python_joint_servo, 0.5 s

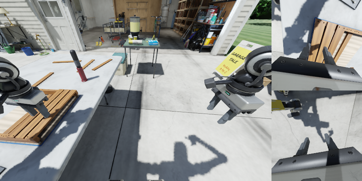R joints 116 77 -110 125 -82 91 -44, 340 -310 128, 0 0 -100, 100 2 0, 52. L joints 96 83 -95 115 -95 94 -153, 361 406 99, 1 12 -99, 7 99 12, 43. Torso joints 302. Base. Head 0 40. Camera 125 0 425, 77 0 -64, 0 -100 0
right.servo_j([2.024, 1.341, -1.918, 2.184, -1.429, 1.591, -0.766])
right.gripper.move(0.052)
left.servo_j([1.681, 1.454, -1.654, 2.011, -1.659, 1.645, -2.663])
left.gripper.move(0.043)
torso.move(0.302)
base.move(0.000, 0.000, 0.000)
head.move(0.000, 0.699)

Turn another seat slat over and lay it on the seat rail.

right.servo_j([2.023, 1.340, -1.918, 2.183, -1.430, 1.591, -0.767])
left.servo_j([1.681, 1.421, -1.645, 1.999, -1.643, 1.651, -2.641])
left.gripper.move(0.052)
